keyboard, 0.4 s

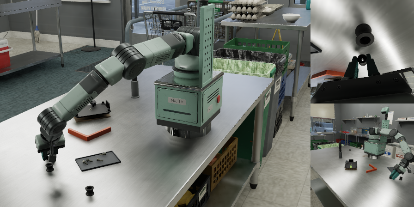R -408 691 1328, -26 82 51, -89 0 -45, 27. Camera 713, -1 35 94, 100 2 0

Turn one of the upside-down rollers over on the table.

> z11
